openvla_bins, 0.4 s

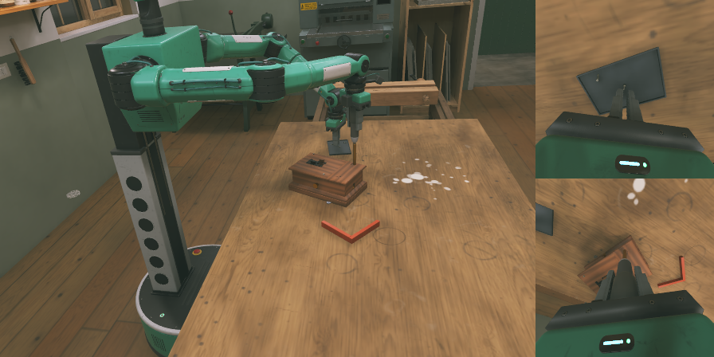R 303 -187 1429, 10 87 48, 47 38 -80, 35. L 311 -163 1855, 10 87 48, -53 45 -71, 8. Base. Camera 801, -10 -87 -48

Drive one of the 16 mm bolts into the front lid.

128 128 128 128 128 128 59 128 128 128 128 128 128 21 128 128 128
